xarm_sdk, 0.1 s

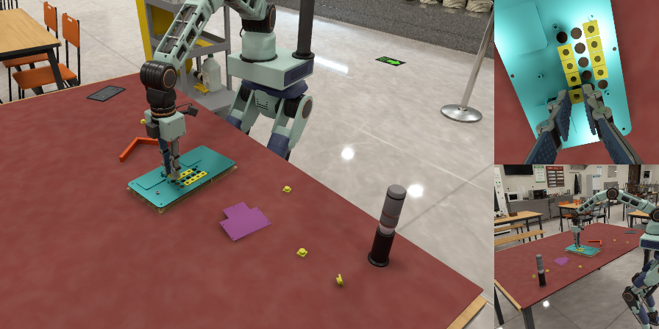R 640 170 60, 0 0 -100, 4 100 0, 19. Base. Camera 1172 901 671, -63 -53 -56, -64 77 -1
arm.set_servo_cartesian([639.6, 170.4, 60.1, -179.7, 0.1, 177.7])
arm.set_gripper_position(114)
base.move(0.0, 0.0, 0.0)

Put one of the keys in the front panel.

arm.set_servo_cartesian([639.6, 170.4, 57.1, -179.7, 0.1, 177.8])
arm.set_gripper_position(79)
